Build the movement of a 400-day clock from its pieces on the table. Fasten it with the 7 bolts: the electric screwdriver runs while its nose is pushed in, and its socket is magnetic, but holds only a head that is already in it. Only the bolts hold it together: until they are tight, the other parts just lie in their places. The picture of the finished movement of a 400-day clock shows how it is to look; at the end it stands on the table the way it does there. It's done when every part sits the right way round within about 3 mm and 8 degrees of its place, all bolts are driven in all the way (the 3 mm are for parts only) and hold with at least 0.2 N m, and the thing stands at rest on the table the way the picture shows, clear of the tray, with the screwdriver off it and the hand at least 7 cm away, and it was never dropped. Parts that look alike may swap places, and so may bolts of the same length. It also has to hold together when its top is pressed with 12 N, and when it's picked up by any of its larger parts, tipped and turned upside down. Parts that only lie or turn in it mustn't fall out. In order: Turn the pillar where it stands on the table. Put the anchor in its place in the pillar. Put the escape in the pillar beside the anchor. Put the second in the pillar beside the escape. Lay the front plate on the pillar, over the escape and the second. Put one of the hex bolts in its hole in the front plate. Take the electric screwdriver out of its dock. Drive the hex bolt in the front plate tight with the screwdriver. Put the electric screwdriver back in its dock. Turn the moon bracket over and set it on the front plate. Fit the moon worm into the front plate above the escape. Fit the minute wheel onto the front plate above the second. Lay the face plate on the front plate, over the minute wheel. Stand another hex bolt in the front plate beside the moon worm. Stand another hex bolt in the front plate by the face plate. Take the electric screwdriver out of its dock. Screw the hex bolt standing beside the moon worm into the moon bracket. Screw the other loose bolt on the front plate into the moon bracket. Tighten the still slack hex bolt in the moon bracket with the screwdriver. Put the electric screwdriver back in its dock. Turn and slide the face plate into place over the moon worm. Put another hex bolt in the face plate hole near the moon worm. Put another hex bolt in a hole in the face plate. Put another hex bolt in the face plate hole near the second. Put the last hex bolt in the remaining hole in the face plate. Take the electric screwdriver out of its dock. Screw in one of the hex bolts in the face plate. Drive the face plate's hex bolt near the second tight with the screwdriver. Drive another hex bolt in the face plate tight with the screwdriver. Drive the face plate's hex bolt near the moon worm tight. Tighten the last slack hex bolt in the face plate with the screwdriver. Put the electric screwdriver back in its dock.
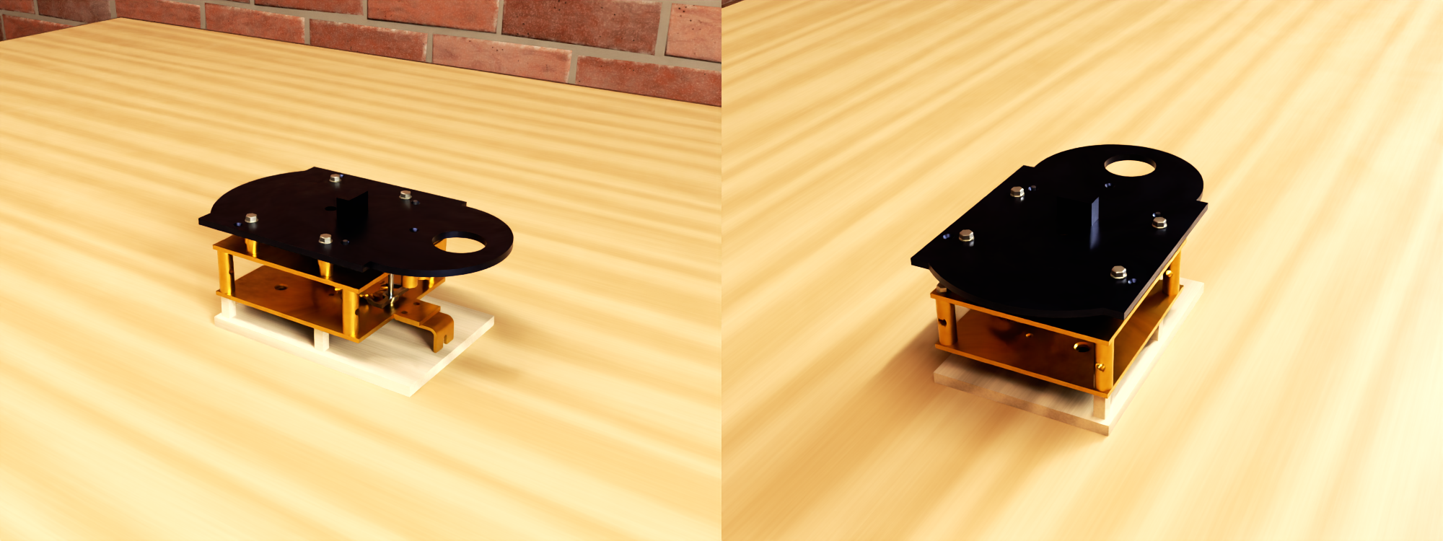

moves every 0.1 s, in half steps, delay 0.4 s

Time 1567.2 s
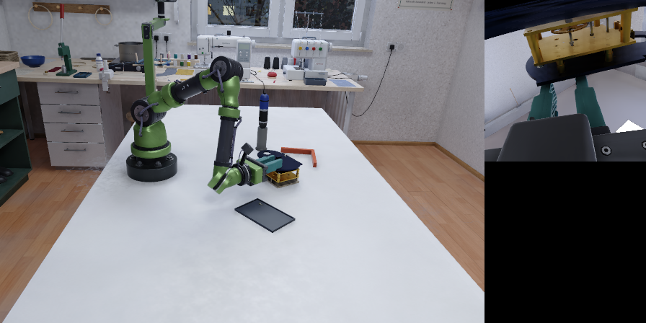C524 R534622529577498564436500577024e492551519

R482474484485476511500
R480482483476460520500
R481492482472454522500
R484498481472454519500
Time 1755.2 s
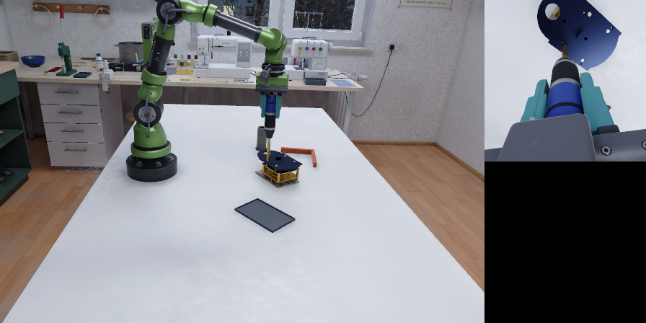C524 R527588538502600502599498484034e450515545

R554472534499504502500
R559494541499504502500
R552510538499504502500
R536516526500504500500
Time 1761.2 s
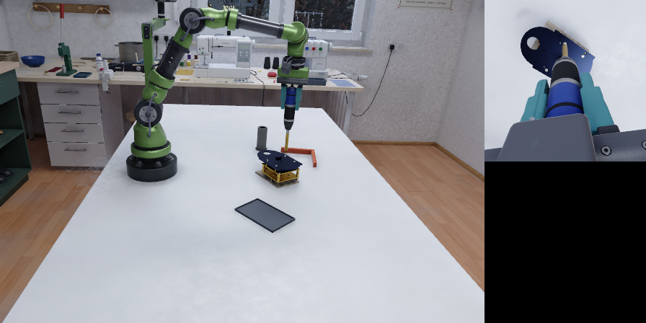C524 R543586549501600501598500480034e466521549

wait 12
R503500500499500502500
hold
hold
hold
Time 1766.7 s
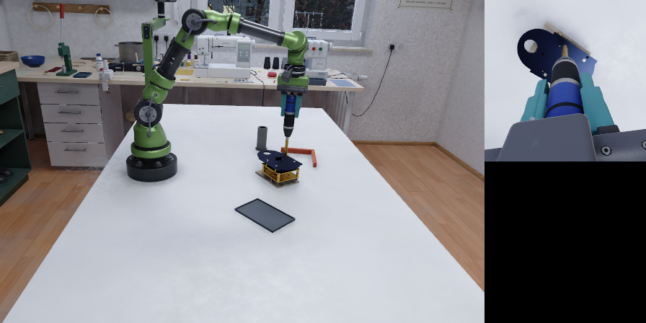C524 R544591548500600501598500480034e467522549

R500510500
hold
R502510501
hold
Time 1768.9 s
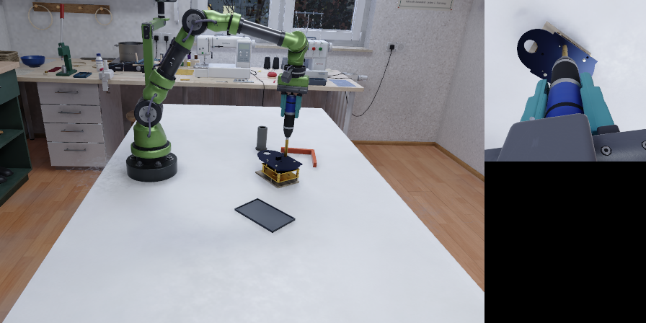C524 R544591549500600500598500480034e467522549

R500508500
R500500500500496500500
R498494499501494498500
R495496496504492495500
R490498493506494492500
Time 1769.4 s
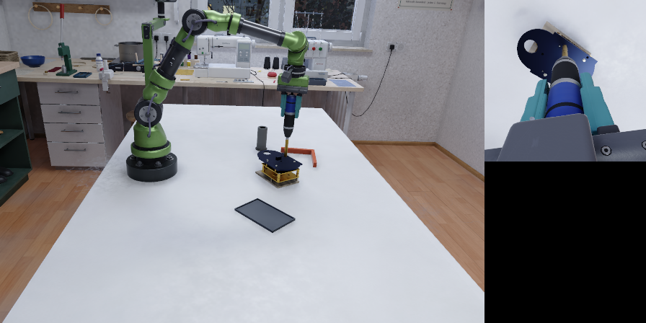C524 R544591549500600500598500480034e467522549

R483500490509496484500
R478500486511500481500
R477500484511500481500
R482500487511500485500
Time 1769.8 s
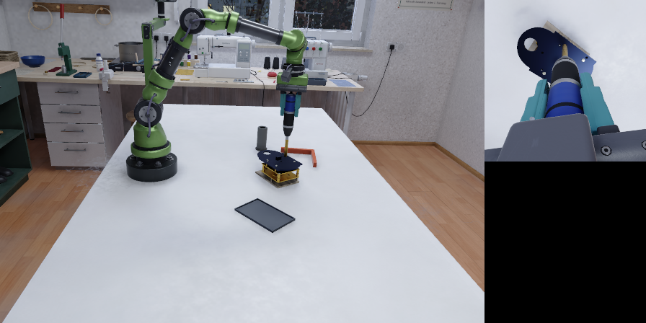C524 R543590548503600503599498484034e464520548

R494498495504500495500
R506494505496500505500
R515492511492500511500
R519490514489500515500
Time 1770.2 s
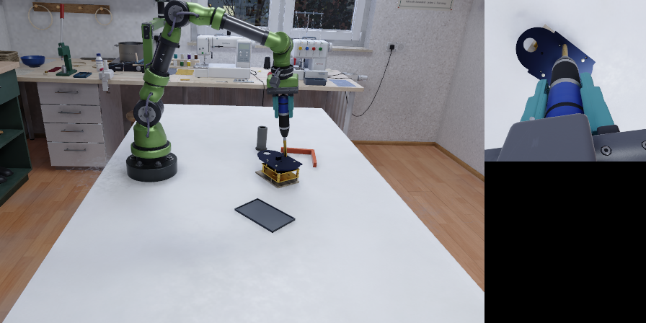C524 R538591545516598511598486484034e454516545

R522488514490500517500
R521492512491500516500
R510496507
hold
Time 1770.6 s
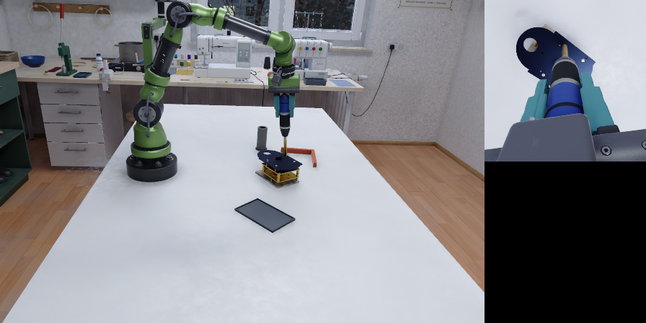C524 R540590546509599506599492484034e459518547

hold
hold
hold
hold
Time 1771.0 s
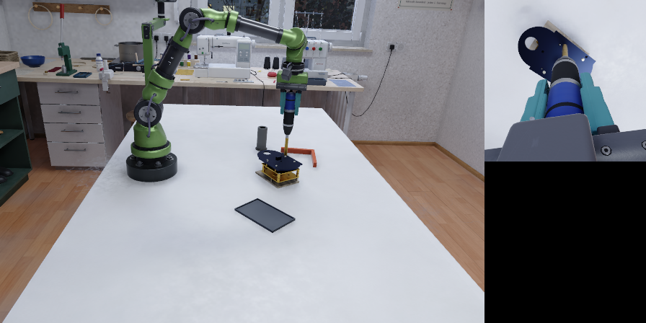C524 R543589548502600502599499485034e465521548

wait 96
R500494500
R502488501
R500478507500498500500
R497472515500494500500
R486476539500484500500
R477486570500474500500
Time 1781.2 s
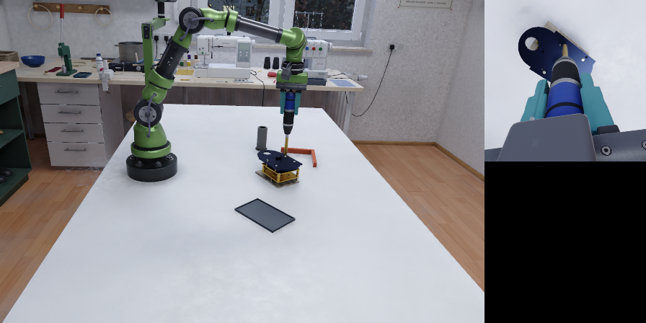C524 R543588548502600502599499485034e465521548

R471492590499468502500
R472490596499466502500
R471488598500464500500
R472490596500464500500
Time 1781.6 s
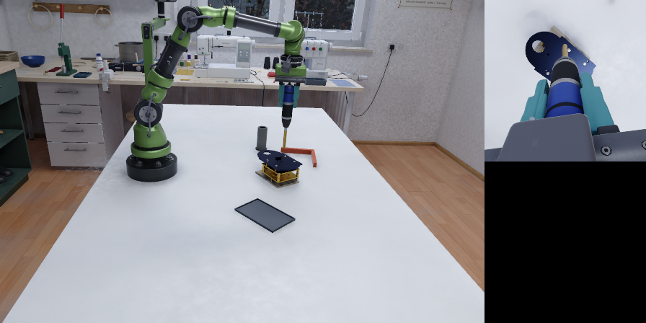C524 R540584557501600502600499496034e462519550

R471492598500466500500
R471490598502466501500
R472490593502466501500
R474492587500468500500
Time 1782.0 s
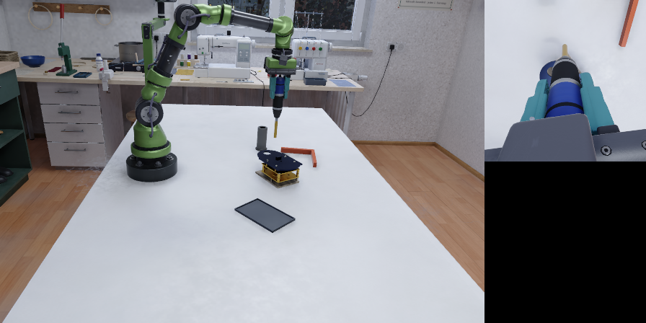C524 R534582578500600501597499523034e460519554

R479502574500472500500
R486516557500480500500
R493536530500490500500
R499550509500496500500
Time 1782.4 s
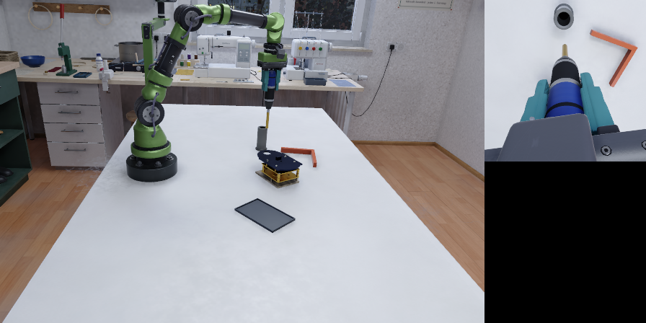C524 R528580599500600501589500546034e461520560

R498560499
R498562499
R498560499
R501556498
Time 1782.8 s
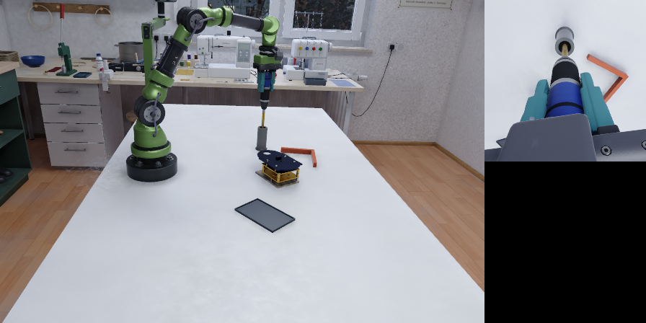C524 R526588606499600501584500555034e463522562

R500542500
R500524500
R500512500
R500506500
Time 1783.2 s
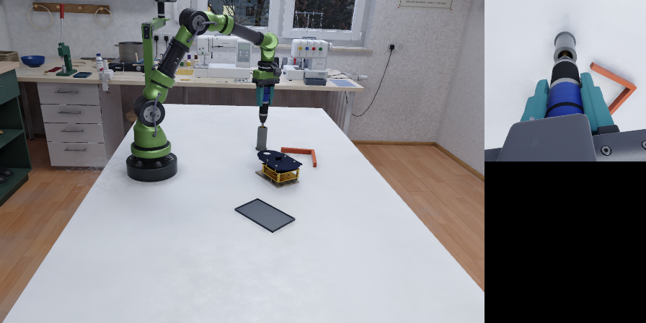C524 R526601606500600501584500555034e465523563

R500502500
hold
hold
hold
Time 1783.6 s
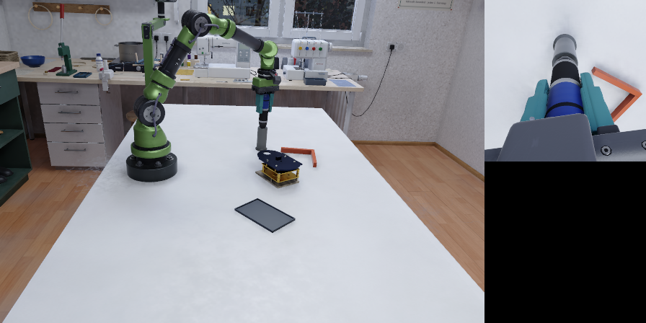C524 R526605606500600501584500555034e466524564

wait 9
R499500502502500501524
hold
hold
hold
R501500498500500500500
hold
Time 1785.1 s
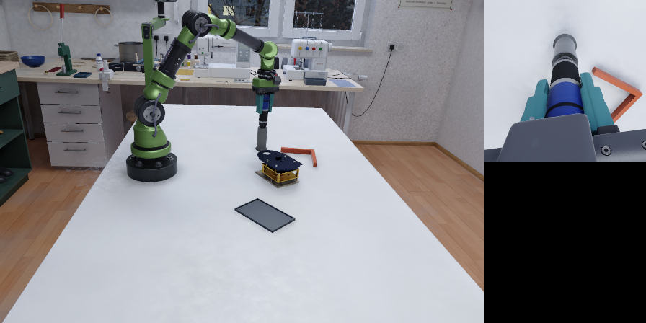C524 R526606606499600501584500555035e466524564

hold
R500502500
hold
hold
hold
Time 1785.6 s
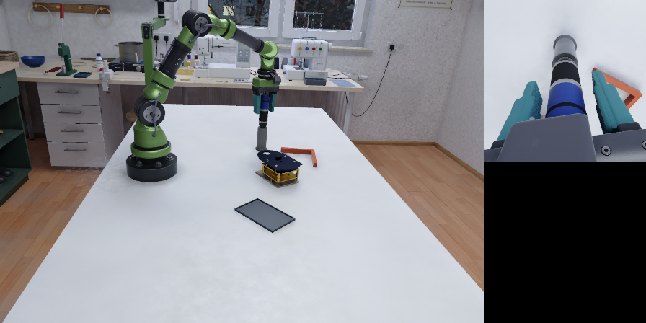C524 R526605606499600501584500555058e466524563

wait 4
R500494500
R501474498
R500454497
R498444499
R500440500
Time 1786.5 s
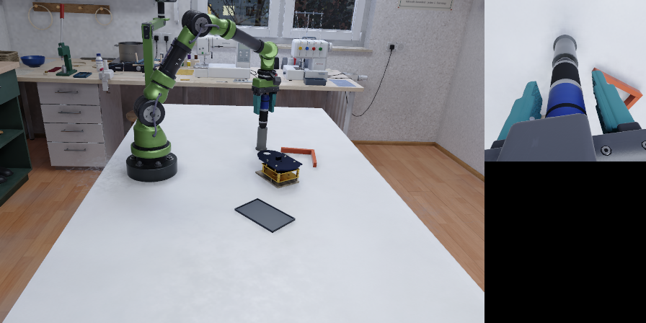C524 R526605606499600501584500555058e466524563

R500438500
R499442502
R499466502
R500490500
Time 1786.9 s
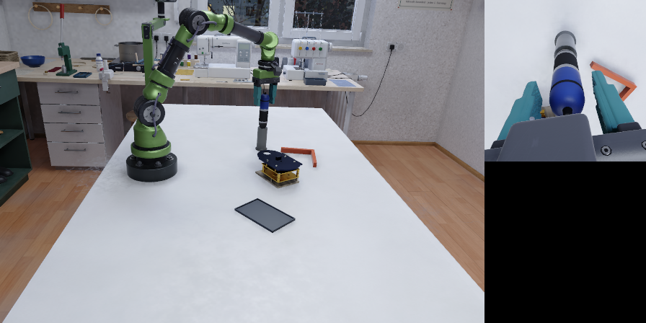C524 R526594606499600501584500555058e464522562

hold
hold
hold
hold
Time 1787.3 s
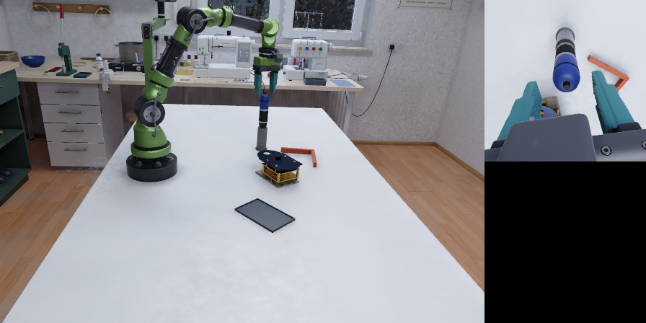C524 R526586606499600501584500555058e463521562

R500500500
hold
hold
hold
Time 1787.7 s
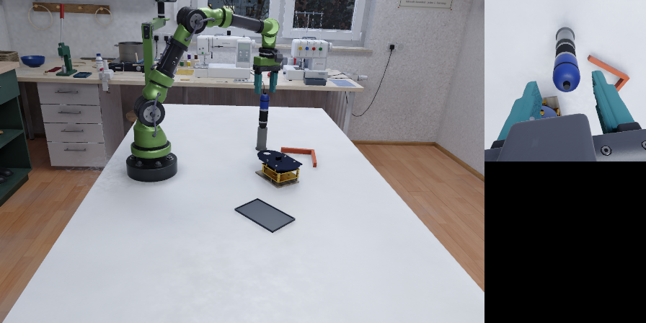C524 R526586606499600501584500555058e463521562

hold
hold
hold
hold
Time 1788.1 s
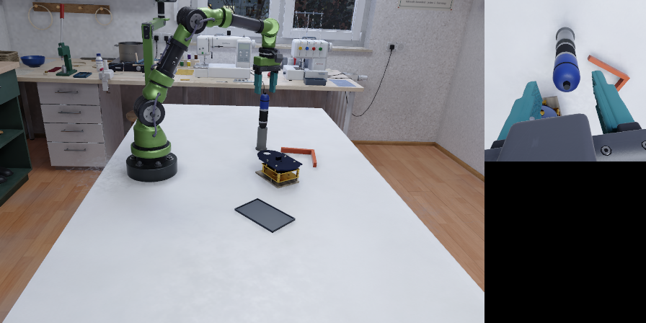C524 R526586606499600501584500555058e463521562

done
